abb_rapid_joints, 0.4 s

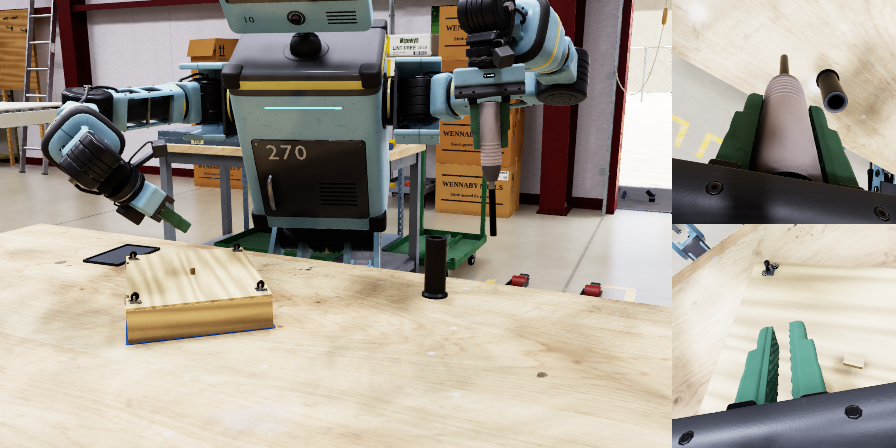R joints 119 30 -101 64 141 -101 76, 506 -165 899, -65 42 -63, 62 77 -13, 11. L joints 136 60 -83 99 98 -111 38, 495 377 1050, 1 7 -100, -2 -100 -7, 33. Torso joints 366. Base. Camera 1642 281 1168, -96 -14 -22, -14 99 -1
T_ROB_R: MoveAbsJ [118.8,30.3,-100.9,64.1,140.8,-101.0,75.9], vmax, fine, tool0;
T_ROB_R: g_MoveTo 10.6;
T_ROB_L: MoveAbsJ [135.6,60.4,-82.8,98.6,97.6,-111.4,38.1], vmax, fine, tool0;
T_ROB_L: g_MoveTo 33.2;
Set_torso [366.0];
Set_base [0.0,0.0,0.0];

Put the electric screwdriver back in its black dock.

T_ROB_R: MoveAbsJ [118.5,30.2,-101.0,63.8,140.7,-100.9,75.6], vmax, fine, tool0;
T_ROB_L: MoveAbsJ [137.4,60.1,-82.6,106.9,103.9,-109.7,38.8], vmax, fine, tool0;
T_ROB_L: g_MoveTo 0.6;
Set_torso [368.5];
